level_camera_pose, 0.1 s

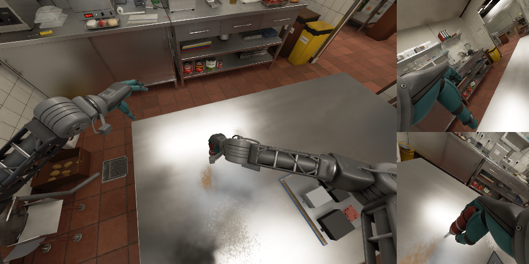R 75 587 251, -4 100 -6, -25 5 97, 31, tips 14 22 125, 25 71 126, 6 66 125, -10 40 65. L -225 371 350, 19 88 43, -34 47 -82, 96, tips 15 12 123, 21 -106 124, 4 -106 125, -13 -107 122. Base. Head 3 59. Camera 1475, 0 86 51, 100 0 0
R519647313496600494475505597031t500500500i500500500m500500500r500500500 L444593337519588543466547418096t500500500i500500500m500500500r500500500 B500500500 E500500

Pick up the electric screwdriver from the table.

R519647312496600494475505597035t500498500i500501500m500502500
